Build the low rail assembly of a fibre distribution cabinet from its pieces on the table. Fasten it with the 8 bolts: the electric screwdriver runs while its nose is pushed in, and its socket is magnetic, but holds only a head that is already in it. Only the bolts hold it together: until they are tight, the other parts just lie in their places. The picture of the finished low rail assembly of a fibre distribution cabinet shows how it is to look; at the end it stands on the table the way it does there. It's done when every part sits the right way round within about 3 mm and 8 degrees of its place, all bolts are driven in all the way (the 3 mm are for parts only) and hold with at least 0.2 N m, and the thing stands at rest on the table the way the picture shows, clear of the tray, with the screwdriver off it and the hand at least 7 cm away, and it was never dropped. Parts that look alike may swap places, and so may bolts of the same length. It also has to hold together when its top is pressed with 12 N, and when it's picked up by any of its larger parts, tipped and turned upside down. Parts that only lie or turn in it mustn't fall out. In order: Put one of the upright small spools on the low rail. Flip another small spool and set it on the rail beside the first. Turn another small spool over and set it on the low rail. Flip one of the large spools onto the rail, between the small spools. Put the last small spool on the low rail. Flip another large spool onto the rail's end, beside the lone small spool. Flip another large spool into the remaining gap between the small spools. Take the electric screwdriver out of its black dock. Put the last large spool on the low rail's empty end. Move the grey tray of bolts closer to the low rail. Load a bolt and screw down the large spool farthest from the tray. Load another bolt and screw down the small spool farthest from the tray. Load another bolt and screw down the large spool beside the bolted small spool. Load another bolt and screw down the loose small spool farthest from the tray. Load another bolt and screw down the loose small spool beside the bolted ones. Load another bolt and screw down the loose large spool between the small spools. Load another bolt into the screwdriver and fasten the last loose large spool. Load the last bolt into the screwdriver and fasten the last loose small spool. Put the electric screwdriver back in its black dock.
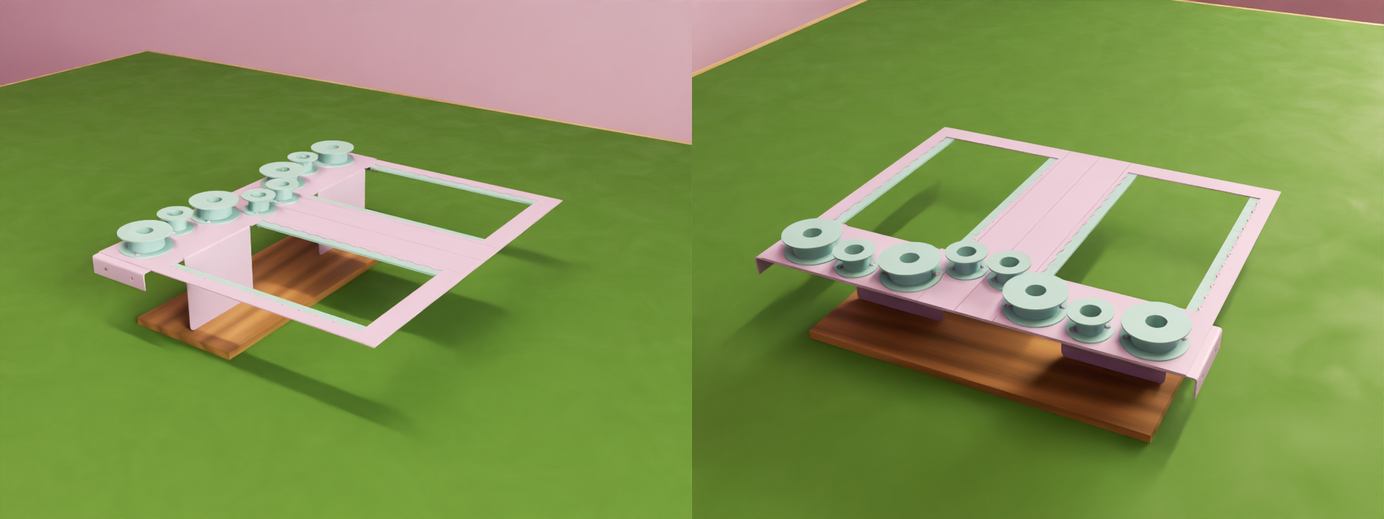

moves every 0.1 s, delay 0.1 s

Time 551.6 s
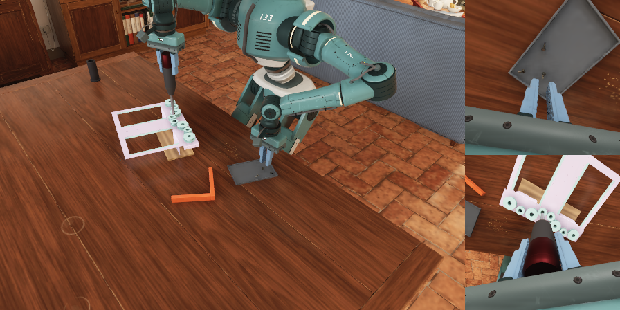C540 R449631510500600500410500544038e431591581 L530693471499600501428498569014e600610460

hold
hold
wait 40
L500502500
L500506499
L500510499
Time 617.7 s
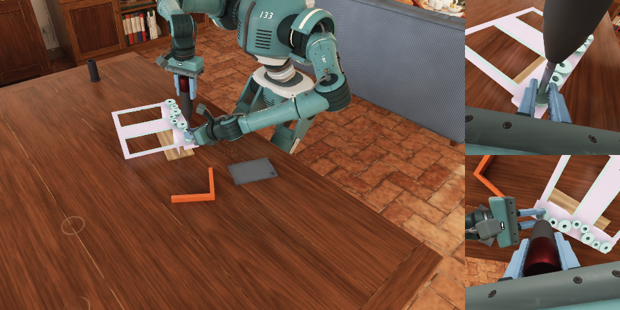C540 R465640488500600500410500544038e447591561 L464676490433549556564500577018e568615454

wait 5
R499499499
hold
hold
R499499500
R499499499
hold
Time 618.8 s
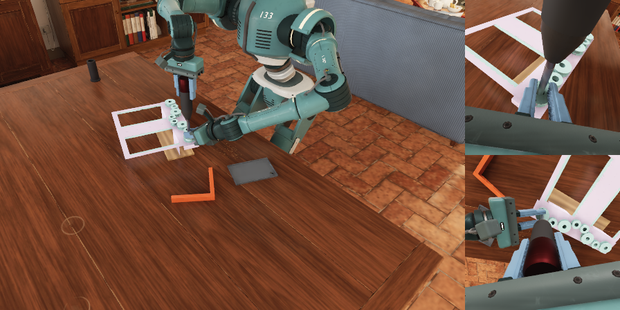C540 R465641488500600500410500544038e448591561 L464676490433549556564500577018e568615454

hold
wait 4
R500500500
R500502500
R500504500
hold
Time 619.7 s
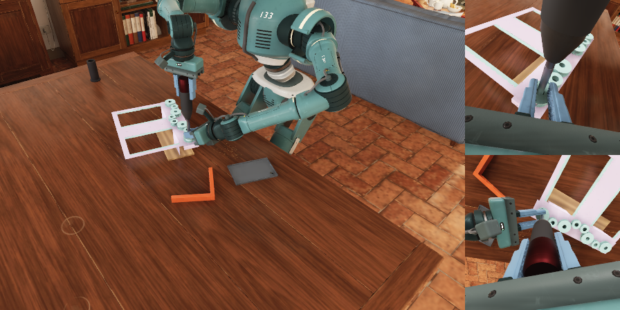C540 R465641488501600500410500544038e448591561 L464676490433549556564500577018e568615454

R500503500
R500504500
hold
hold
hold
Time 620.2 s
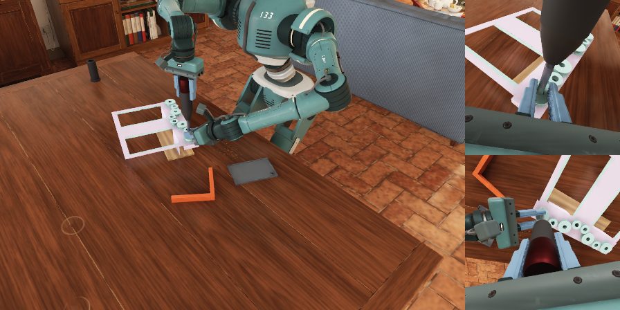C540 R465641488500600500410500544038e447591561 L464676490433549556564500577018e568615454

R500504499
hold
R500504500
R500504500
hold
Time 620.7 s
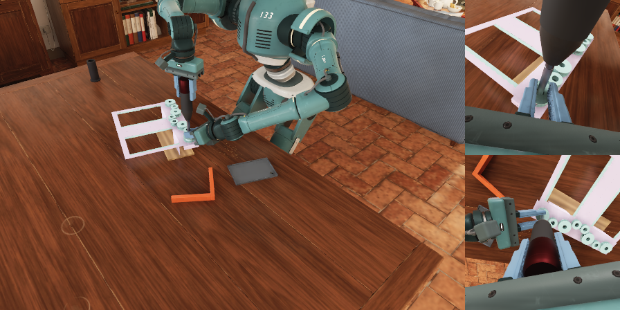C540 R465641488500600500410500544038e447591561 L464676490433549556564500577018e568615454

R500505499
hold
hold
hold
hold
